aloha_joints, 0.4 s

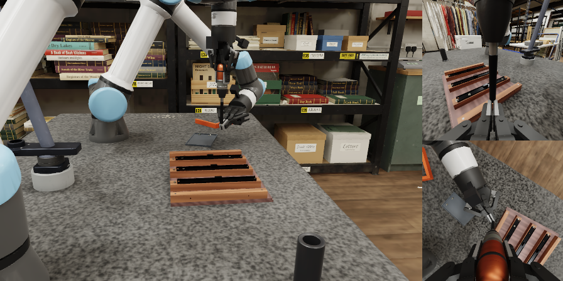R joints 47 36 55 90 90 17, 471 212 263, 0 -1 -100, 49 -87 1, 34. L joints -14 29 103 67 51 16, 485 230 101, -54 -78 -32, -82 57 0, 2. Camera 337 -841 379, 9 95 -30, 100 -9 1
[-0.238, 0.514, 1.799, 1.162, 0.894, 0.275, 0.02, 0.816, 0.627, 0.953, 1.578, 1.571, 0.301, 0.40]

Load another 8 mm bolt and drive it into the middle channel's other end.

[-0.238, 0.514, 1.800, 1.165, 0.895, 0.276, 0.00, 0.816, 0.626, 0.948, 1.575, 1.572, -0.001, 0.00]
